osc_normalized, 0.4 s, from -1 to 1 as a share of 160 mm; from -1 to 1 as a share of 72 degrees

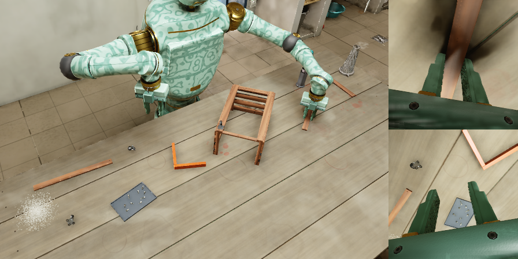R 400 -333 251, 0 0 -100, 71 71 0, 40. L 578 372 17, 0 0 -100, 83 55 0, 23. Base. Camera 1202 -663 1038, -59 37 -72, 53 85 1

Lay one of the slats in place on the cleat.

[0.000, 0.000, 0.000, 0.000, 0.000, 0.000, 0.27, -0.030, -0.061, 0.412, 0.002, 0.006, -0.106, 1.00, 0.000, 0.000, 0.000]
